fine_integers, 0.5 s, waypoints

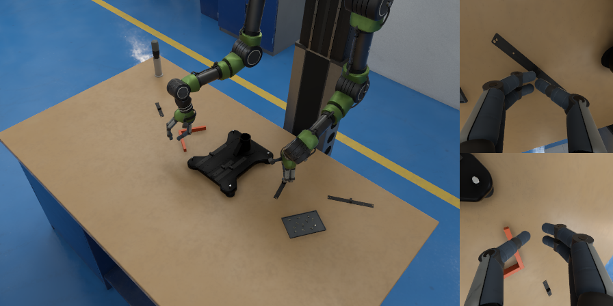R 503 -297 103, 40 -18 -90, 71 -56 43, 18, tips 0 -18 145, 12 17 146, -12 17 146. L 303 164 41, -1 0 -100, -61 -79 1, 0, tips 0 6 140, 12 -9 143, -12 -10 143. Base. Camera 1302 764 1330, -52 -48 -71, -69 72 2
50257,-29711,10255,24672,12354,3990,1816,0,-1835,14507,1152,1718,14630,-1151,1663,14645,30295,16351,4147,29686,-10169,-79,0,0,629,14019,1151,-925,14310,-1152,-1038,14329,0,0,0

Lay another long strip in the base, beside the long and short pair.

50264,-29715,10248,24673,12354,3989,1888,0,-1842,14503,1152,1811,14629,-1151,1637,14633,30182,16450,1818,29689,-10163,-69,1983,0,1875,14537,1152,-1838,14694,-1151,-1835,14684,7,7,2
